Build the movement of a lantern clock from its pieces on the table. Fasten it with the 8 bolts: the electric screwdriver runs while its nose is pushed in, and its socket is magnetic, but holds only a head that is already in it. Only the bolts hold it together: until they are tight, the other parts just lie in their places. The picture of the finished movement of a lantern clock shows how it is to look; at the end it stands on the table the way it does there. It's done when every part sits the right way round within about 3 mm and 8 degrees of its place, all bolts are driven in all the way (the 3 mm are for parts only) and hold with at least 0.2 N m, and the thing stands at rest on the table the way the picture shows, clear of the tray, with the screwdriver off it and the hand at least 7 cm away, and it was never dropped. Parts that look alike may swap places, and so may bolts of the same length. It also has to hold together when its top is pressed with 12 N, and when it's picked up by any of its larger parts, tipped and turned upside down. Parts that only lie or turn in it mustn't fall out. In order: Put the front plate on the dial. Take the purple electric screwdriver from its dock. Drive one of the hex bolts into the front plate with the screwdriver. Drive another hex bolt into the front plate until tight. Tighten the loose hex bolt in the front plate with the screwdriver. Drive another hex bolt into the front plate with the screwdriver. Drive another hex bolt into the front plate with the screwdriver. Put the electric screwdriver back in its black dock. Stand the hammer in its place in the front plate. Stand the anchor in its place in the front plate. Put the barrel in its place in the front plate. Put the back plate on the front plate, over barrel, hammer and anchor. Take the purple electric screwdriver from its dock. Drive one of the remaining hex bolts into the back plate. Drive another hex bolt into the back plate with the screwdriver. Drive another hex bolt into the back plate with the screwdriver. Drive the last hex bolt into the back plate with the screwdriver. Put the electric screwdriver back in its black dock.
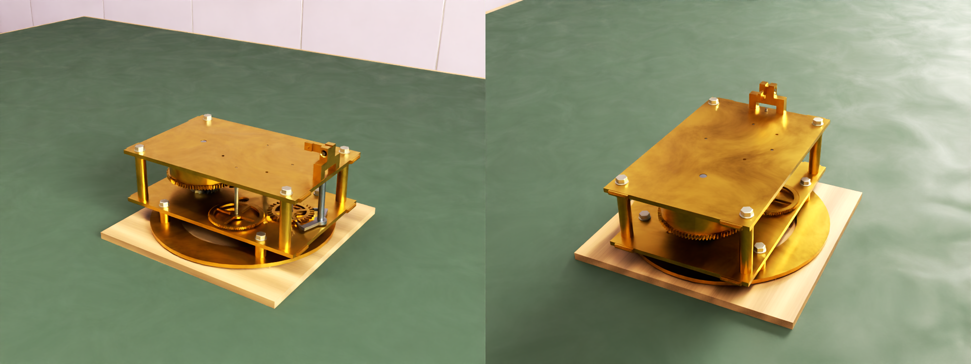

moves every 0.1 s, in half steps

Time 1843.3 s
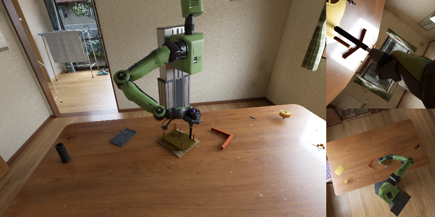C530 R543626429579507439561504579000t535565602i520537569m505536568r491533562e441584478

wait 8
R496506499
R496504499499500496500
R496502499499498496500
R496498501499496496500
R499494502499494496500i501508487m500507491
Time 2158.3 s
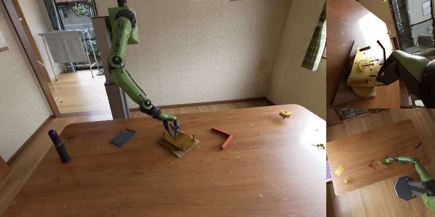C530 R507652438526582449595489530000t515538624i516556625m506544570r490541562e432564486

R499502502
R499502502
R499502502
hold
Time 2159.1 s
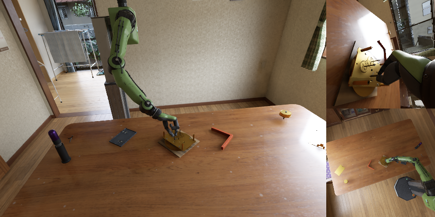C530 R507653439526582448595489530000t515539624i516555625m506544570r490541562e432565487

hold
Ri500499500
hold
Ri500499500
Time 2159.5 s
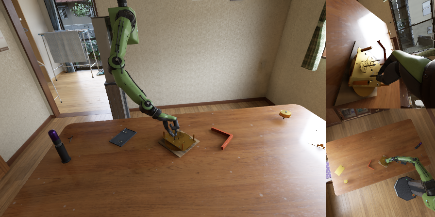C530 R507653439526582448595489530000t515540624i516554625m506544570r490541562e432565487

hold
hold
hold
hold
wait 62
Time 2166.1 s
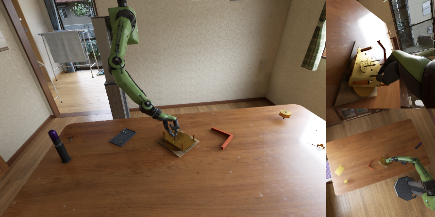C530 R507653439526582448595489530000t515540624i516554625m506544570r490541562e432565487

R500498500
R502498500
R502496501
hold
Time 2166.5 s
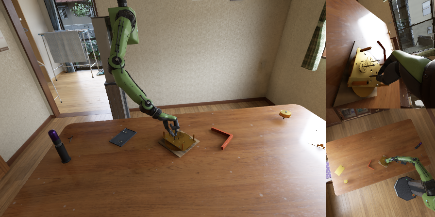C530 R507653439526582449595489530000t515540624i516554625m506544570r490541562e432564487

hold
hold
hold
hold
hold
R500500500
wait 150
Rt501502500
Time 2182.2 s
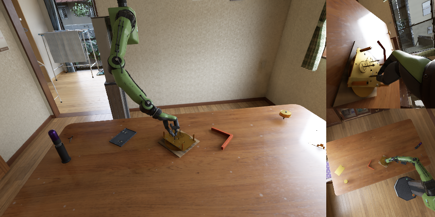C530 R507653439526582449595489530000t515540624i516554625m506544570r490541562e432564487

hold
hold
hold
Ri500498500
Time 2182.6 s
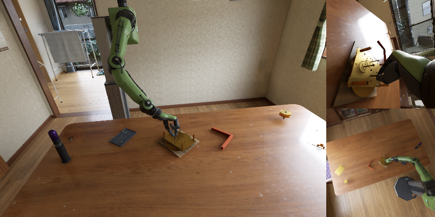C530 R507653439526582449595489530000t516540624i516554625m506544570r490541562e432564487

hold
Rt500502499
hold
hold
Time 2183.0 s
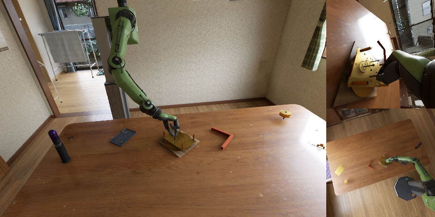C530 R507653439526582449595489530000t516541624i516554626m506544570r490541562e432564487

Ri501497499
hold
hold
Ri500498499
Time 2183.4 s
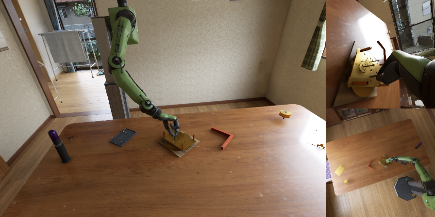C530 R507653439526582449595489530000t516540624i517553625m506544570r490541562e432564487

hold
hold
hold
hold
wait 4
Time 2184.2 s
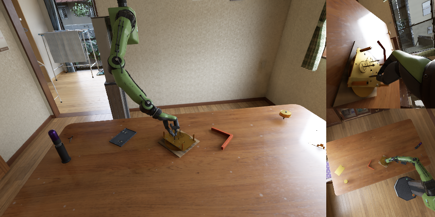C530 R507653439526582449595489530000t516540624i516553625m506544570r490541562e432564487

Rt499502500
hold
hold
hold
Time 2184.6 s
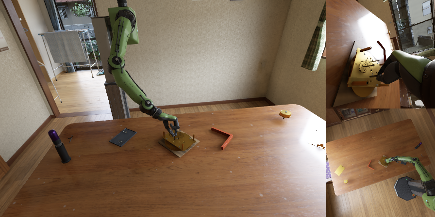C530 R507653439526582449595489530000t515540624i516553625m506544570r490541562e432564487

Rt501503499
hold
hold
R498500500
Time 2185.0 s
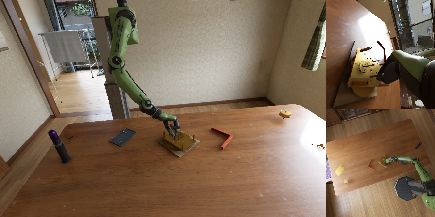C530 R507653439526582449595489530000t515541624i516553625m506544570r490541562e432564487

R498500499
hold
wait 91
R500500502
hold
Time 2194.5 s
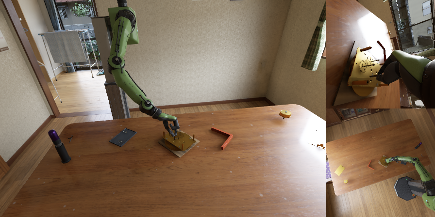C530 R507653438526582449595489530000t515541624i516553625m506544570r490541562e432564487

R503500503
hold
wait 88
R500498500
R500498498
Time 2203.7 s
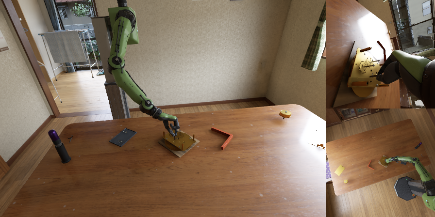C530 R507653439526582449595489530000t515541624i516553625m506544570r490541562e432564487

R497498497
R497498497
R497496497
hold
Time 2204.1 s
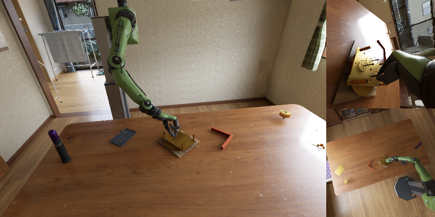C530 R507652438526582449595489530000t515541624i516553625m506544570r490541562e432564486

hold
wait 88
R500502502
R501504504
R501506506
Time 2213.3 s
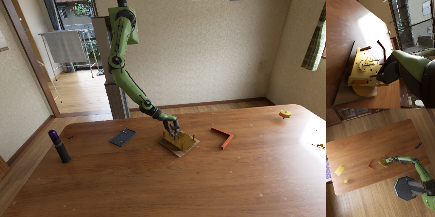C530 R507653438526582449595489530000t515541624i516553625m506544570r490541562e432564487

R500506506
hold
hold
Rt501502500
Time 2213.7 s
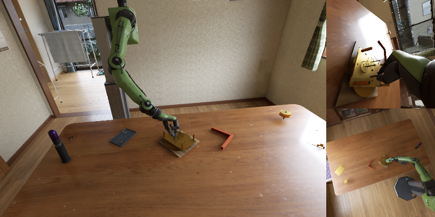C530 R507654439526582449595489530000t515541624i516553625m506544570r490541562e432565487

hold
hold
Rt501502499
hold
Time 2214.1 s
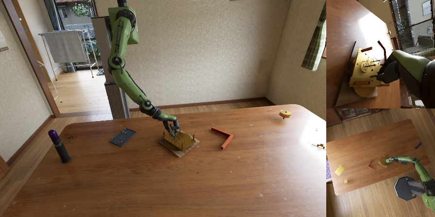C530 R507654439526582449595489530000t515541624i516553625m506544570r490541562e432565487

hold
hold
hold
hold
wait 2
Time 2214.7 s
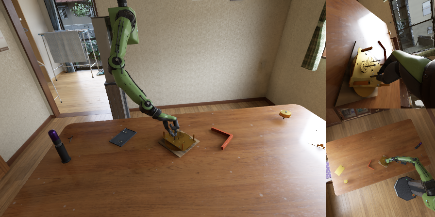C530 R507654439526582449595489530000t515541624i516553625m506544570r490541562e432565487

hold
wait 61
R502500500
R502498501
R502498501
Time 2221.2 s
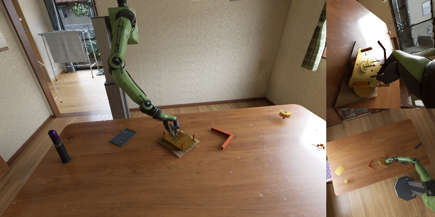C530 R507653439526582449595489530000t515541624i516553625m506544570r490541562e432565487

R502498501
R502498501
hold
hold
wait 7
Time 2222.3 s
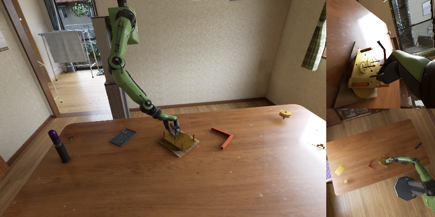C530 R507653439526582448595489530000t515541624i516553625m506544570r490541562e432565487

Rt500502500
hold
hold
Rt500502499
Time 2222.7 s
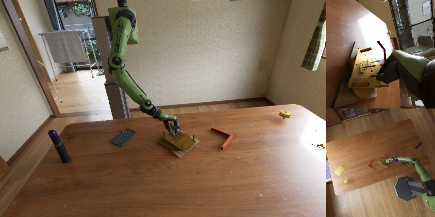C530 R507653439526582448595489530000t515541624i516553625m506544570r490541562e432565487

hold
hold
hold
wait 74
R500498498
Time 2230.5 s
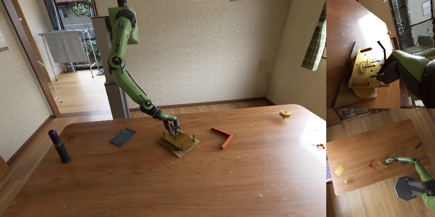C530 R507653439526582448595489530000t515541624i516553625m506544570r490541562e432565487

hold
R499498496
hold
R500498498
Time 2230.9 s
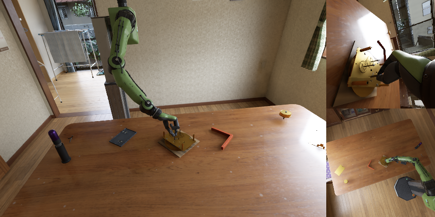C530 R507653438526582448595489530000t515541624i516553625m506544570r490541562e432564487

hold
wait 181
R500500502
R501500504
hold
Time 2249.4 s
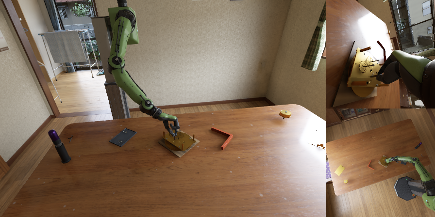C530 R507653439526582449595489530000t515541624i516553625m506544570r490541562e432564487

R501500504
hold
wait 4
R500500500
hold
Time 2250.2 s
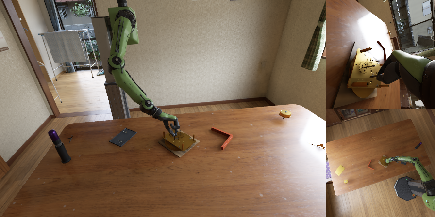C530 R507653439526582449595489530000t515541624i516553625m506544570r490541562e432564487

hold
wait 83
R498500499
hold
hold
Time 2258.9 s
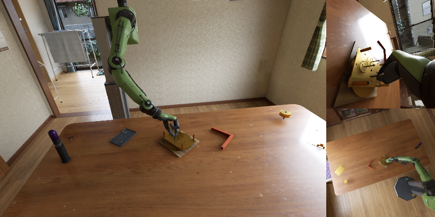C530 R507653439526582449595489530000t515541624i516553625m506544570r490541562e432564487

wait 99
R500496500
R500492500
R500492500e501494504
hold
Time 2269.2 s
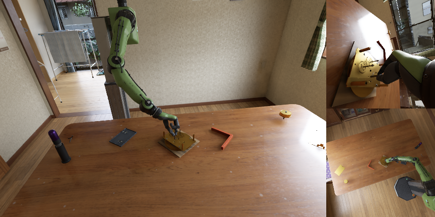C530 R507652439526582449595489530000t515541624i516553625m506544570r490541562e432563486

hold
hold
hold
hold
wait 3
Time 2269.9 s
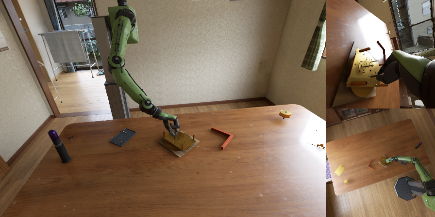C530 R507652439526582448595489530000t515541624i516553625m506544570r490541562e432563487

hold
R499500502
R499502502
hold
R498504500
hold
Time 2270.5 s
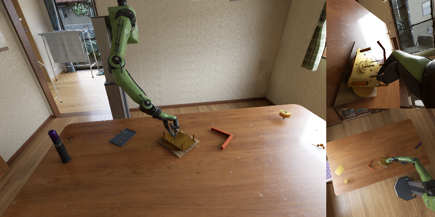C530 R507653439526582448595489530000t515541624i516553625m506544570r490541562e432564487

hold
hold
hold
hold
hold
R500500502
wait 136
R500502500
R500506500
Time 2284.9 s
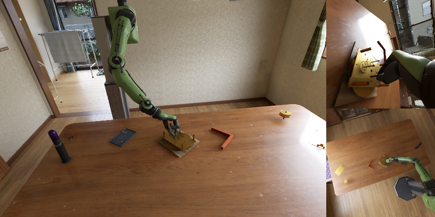C530 R507653439526582448595489530000t515541624i516553625m506544570r490541562e432564487

R500506500
hold
hold
hold
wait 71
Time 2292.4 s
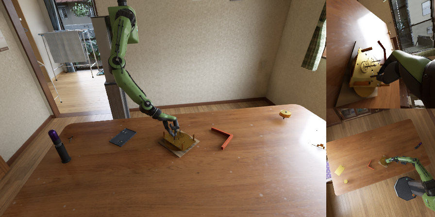C530 R507654439526581448595488530000t515541624i516553625m506544570r490541562e433565488

R500502500
hold
R500504500
hold
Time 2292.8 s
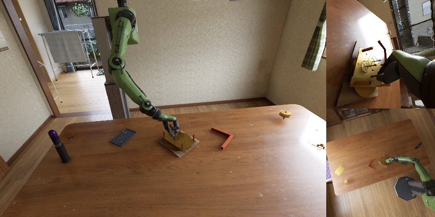C530 R507654439526582448595489530000t515541624i516553625m506544570r490541562e432565487

hold
hold
hold
hold
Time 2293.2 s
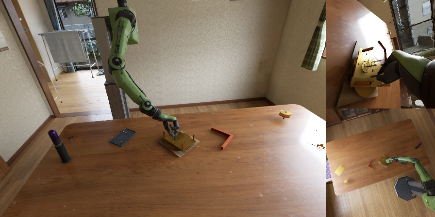C530 R507654439526582448595489530000t515541624i516553625m506544570r490541562e432565488

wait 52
Rt501502500
hold
hold
hold
Rt501502499
hold
hold
hold
hold
hold
hold
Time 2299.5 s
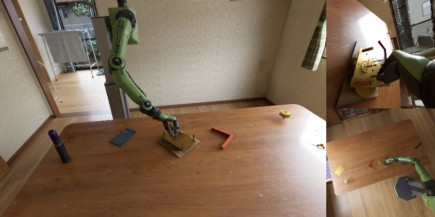C530 R507654439526582448595489530000t515541624i516553625m506544570r490541562e432565488

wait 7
R500500500500502500500
R500500498
R500498498500504502500
hold
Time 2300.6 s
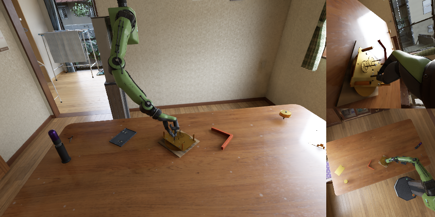C530 R507654439524582448595489528000t515541624i516553625m506544570r490541562e432565487

R502500500500504502500
R502500500502504500500
R502500500502504500500
R500500498500504502500
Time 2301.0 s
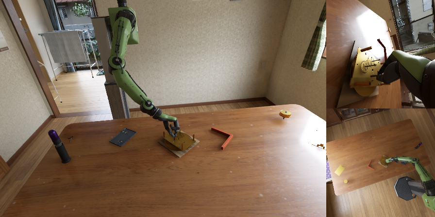C530 R507654439523583448596489525000t515541624i516553625m506544570r490541562e432565487

R500500498500504502500
hold
hold
hold
hold
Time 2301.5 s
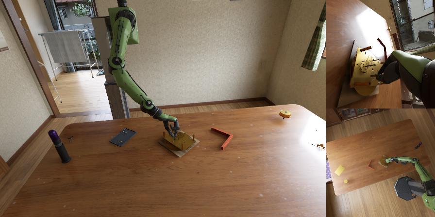C530 R507654438521583448597490524000t515541624i516553625m506544570r490541562e432565487

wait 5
Rt500502500i500498500
Rr500500501
hold
Rm500500501
hold
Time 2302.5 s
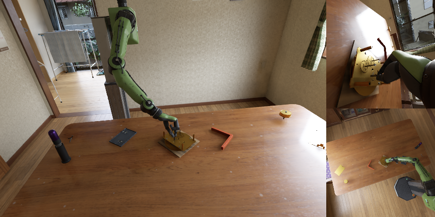C530 R507654438521583448597490524000t515541624i516554626m506544571r490541563e432565487

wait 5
Rt500501499
hold
hold
Rt500501500i500499500
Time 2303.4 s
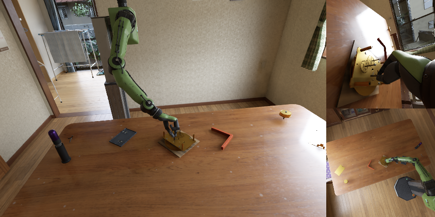C530 R507654438521583448597490524000t515540624i516553626m506544571r490541563e432565487

Rt500500501i500501500
Rt500499500i500502500
Rt500497500i499503500
Rt500496500i499505500
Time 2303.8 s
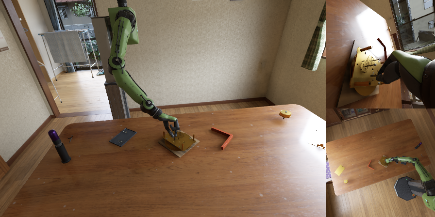C530 R507654438521583448597490524000t515539624i516555626m506544571r490541563e432565487

Rt500492500i499508500m500500501r500500501
Rm500500502r500500502
Rr500500503
Ri500501500m500500502
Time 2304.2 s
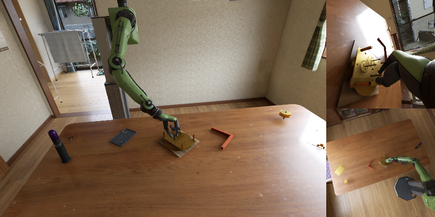C530 R507654438521583448597490524006t515532624i515562626m506544573r490541565e432565487

hold
Rm500499501
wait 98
R500498502
R499496502
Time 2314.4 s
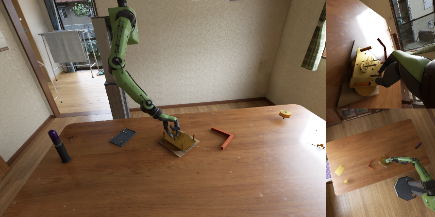C530 R507654438521583448597490524006t515532624i515562626m506543574r490541566e432565487

R499492504502500501500
R498488507503500503500
R496482509503498503500
R496478509503498505500
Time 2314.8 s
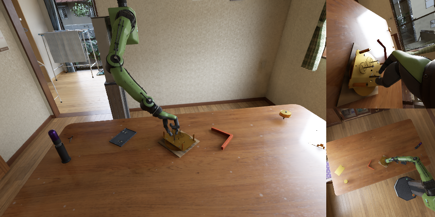C530 R506651440520584450597492524006t515532624i515562626m506543574r490541566e431562485

R498470509504498507500
R498458509505498511500
R496452509505500513500
R497452511504502515500
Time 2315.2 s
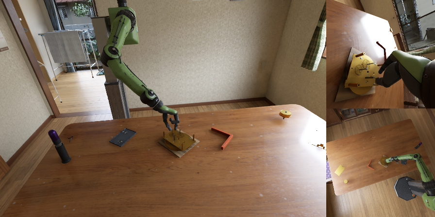C530 R505643442513587453597499524006t515532624i515562626m506543574r490541566e430550478

R499462511502504514500
R500474508501504510500
R499486504500502506500
R498492500
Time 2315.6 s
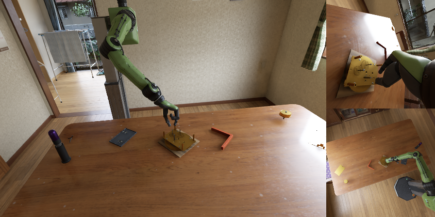C530 R505638443506588453597505523006t515532624i515562626m506543574r490541566e434539474

hold
hold
R500500500
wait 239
R503500503t500499500i500501500
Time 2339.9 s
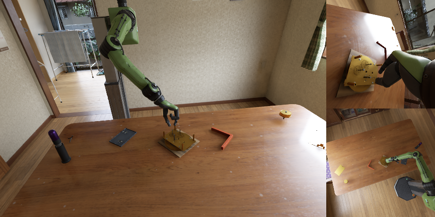C530 R505638443506588453597505523006t515532624i515562626m506543574r490541566e434538473

R508500506500498498500
R519500512499494494500
R534498518496490491500
R550498524492488485500
